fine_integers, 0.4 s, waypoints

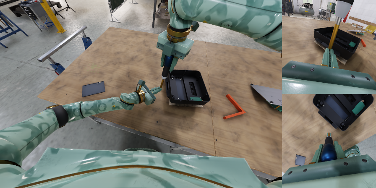R 488 -97 253, 0 0 -100, -61 -79 0, 35. L 482 -87 83, 54 -80 -25, -83 -56 0, 2. Base. Head 3 58. Camera 161 3 536, 53 2 -85, 5 -100 0
48772,-9687,25316,-29705,10177,-17,3464,48186,-8730,8282,18625,-9845,14487,181,0,0,0,461,10107

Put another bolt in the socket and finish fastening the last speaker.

48754,-9674,25383,-29717,10181,14,2527,48186,-8730,8282,18618,-9836,14499,1681,-2,58,9,358,10060
